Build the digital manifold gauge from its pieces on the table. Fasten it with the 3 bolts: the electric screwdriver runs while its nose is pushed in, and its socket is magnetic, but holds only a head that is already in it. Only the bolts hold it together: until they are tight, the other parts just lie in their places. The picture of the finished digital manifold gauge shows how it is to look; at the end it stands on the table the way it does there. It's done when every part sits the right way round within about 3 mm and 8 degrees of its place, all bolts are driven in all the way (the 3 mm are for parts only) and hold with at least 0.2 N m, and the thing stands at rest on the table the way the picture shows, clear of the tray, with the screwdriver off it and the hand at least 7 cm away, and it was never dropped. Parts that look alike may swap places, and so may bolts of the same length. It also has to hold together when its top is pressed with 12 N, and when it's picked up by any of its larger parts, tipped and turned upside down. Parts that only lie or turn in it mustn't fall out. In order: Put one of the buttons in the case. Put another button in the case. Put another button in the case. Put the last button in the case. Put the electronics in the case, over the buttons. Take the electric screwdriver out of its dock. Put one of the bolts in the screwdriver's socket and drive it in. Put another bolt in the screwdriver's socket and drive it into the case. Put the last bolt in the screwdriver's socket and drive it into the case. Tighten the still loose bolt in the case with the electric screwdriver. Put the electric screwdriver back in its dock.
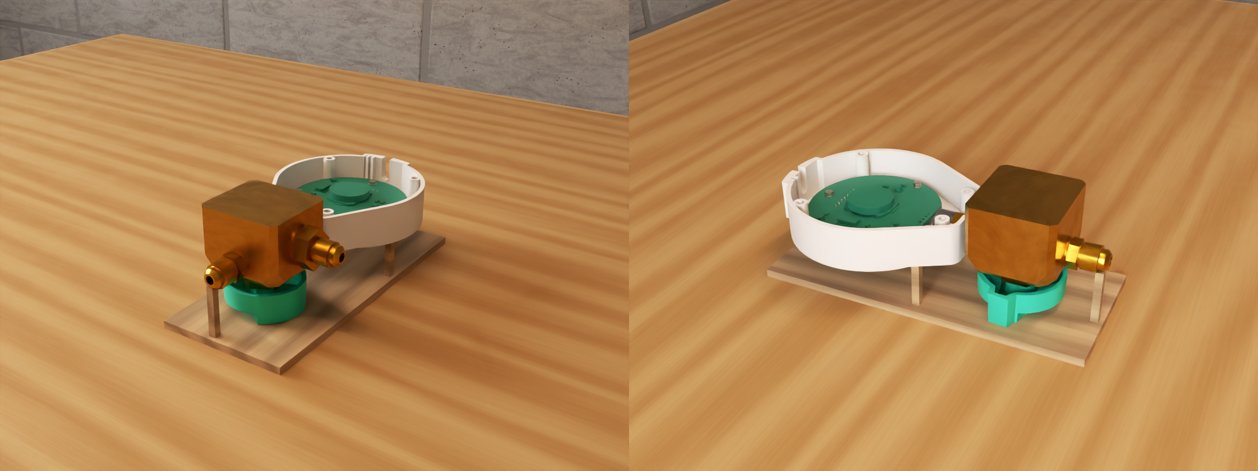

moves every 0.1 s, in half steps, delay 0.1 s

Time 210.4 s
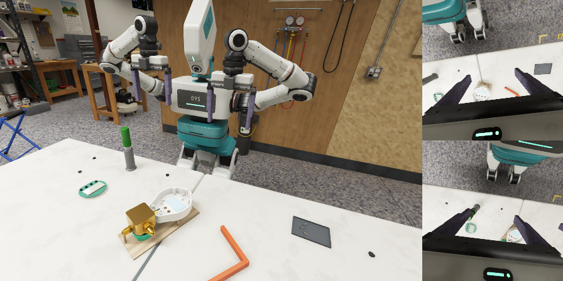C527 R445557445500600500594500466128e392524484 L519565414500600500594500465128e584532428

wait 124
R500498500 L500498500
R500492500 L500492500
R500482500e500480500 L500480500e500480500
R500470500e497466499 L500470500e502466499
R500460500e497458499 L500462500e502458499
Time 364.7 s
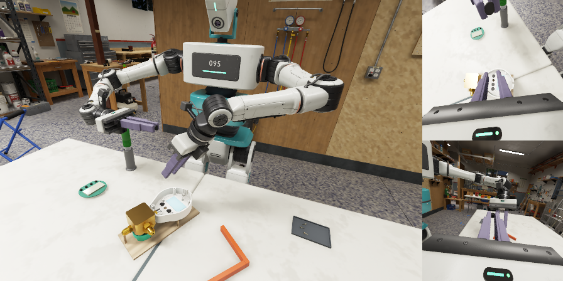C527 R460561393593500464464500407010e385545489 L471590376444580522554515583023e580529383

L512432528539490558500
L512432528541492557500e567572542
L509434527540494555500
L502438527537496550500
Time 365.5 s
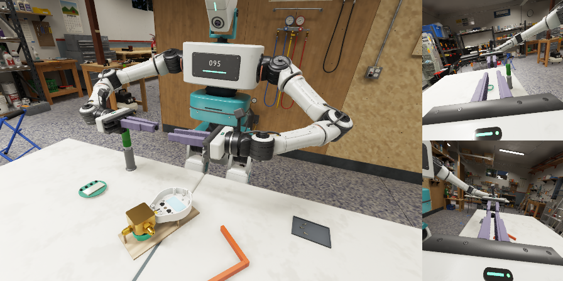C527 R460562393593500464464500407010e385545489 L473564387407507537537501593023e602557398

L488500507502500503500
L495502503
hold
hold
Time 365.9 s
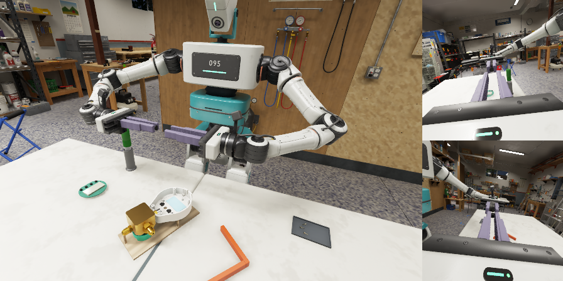C527 R460562393593500464464500407010e385545489 L470562389407500537537500593023e600560398

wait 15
L497500499
L496500500
L489500502
L481498504
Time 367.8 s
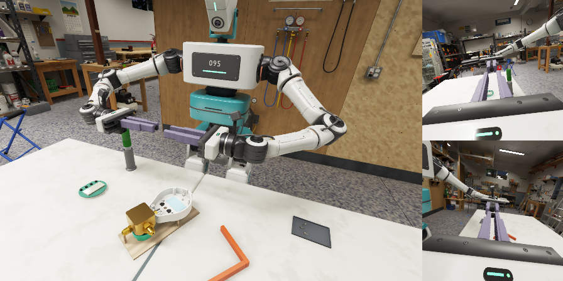C527 R460562393593500464464500407010e385545489 L470562389407500537537500593023e600560398

L476498507
L473500509502498499500
L473500509
L475498508
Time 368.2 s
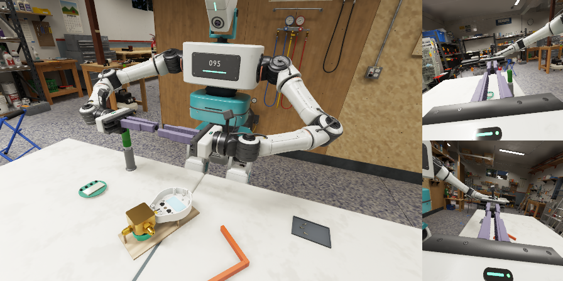C527 R460562393593500464464500407010e385545489 L464562391407500536536499593023e596560397

L478496506
L486498504
L493502504
L497502502
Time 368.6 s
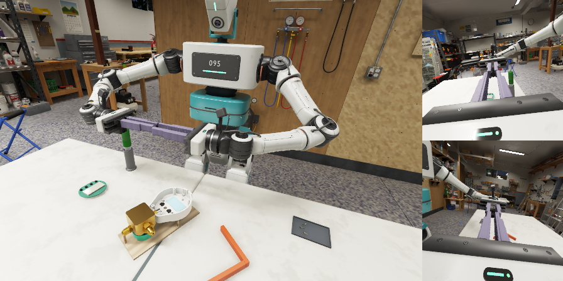C527 R460562393593500464464500407010e385545489 L460562392407500536536499593023e593561396

hold
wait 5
L501498502
L501498502501500502497
hold
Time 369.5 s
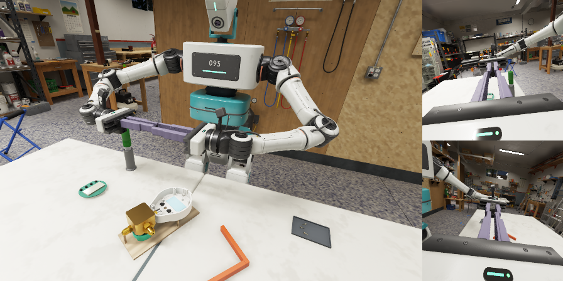C527 R460562393593500464464500407010e385545489 L460562393407500536536499593023e593561396

L500502500500500500500
hold
hold
L500500500500500500497
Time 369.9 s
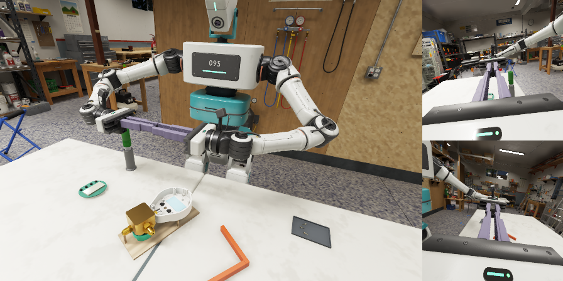C527 R460562393593500464464500407010e385545489 L460562393407499536536499593020e593561396

hold
L500500500500500500497
hold
L500500500500500500497
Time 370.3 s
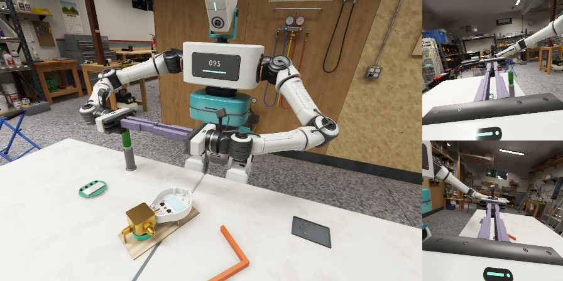C527 R460562393593500464464500407010e385545489 L460562392407499536536499593015e593561396

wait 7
R500500500500500500512
hold
hold
hold
hold
hold
hold
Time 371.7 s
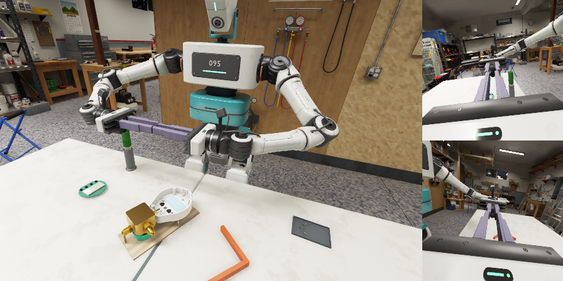C527 R460562393593500464464500407022e385545489 L460562393407499536536499593014e593561396

hold
hold
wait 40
R498500501
R491502505 L503502498501500497500
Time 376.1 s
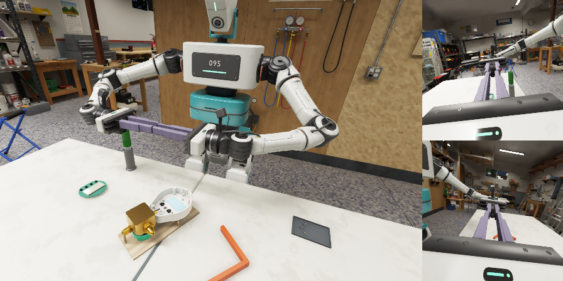C527 R460562393593500464464500407022e385545489 L460562392407499536536499593014e593561396

R480506509501500502509 L507506496507500491500
R463512512502500508500 L508514493515500482500
R448524514507500517521 L507524489524498470500
R435542515514500527500 L505534485536494455500e504430467
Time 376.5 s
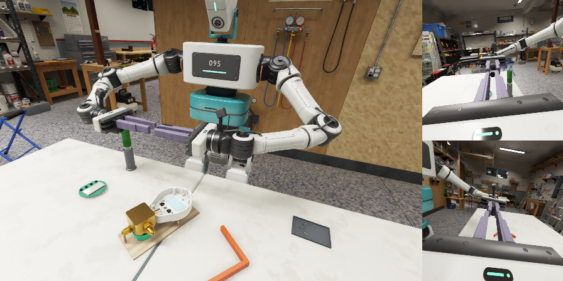C527 R457563394593501464464500407022e385544492 L461563392407502536536494593014e594558395

R427558513519502540511e489456509 L501540483544488444500
R419568508525502550500 L500544481547484438500
R412576505529502557512 L502546480548478437500
R408584506531502561500 L503550477548472437500
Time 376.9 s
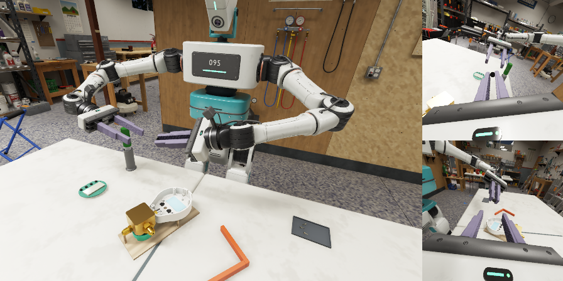C527 R440575397588533466463503407055e383536494 L462572388411529534517451586014e593541388

R406584507529504562511 L502548480546466436500
R405584508527504561500 L504548479542462438500
R401582510527504561511 L504546479539456440500
R398580509528504563500e507474456 L506546478536452439500
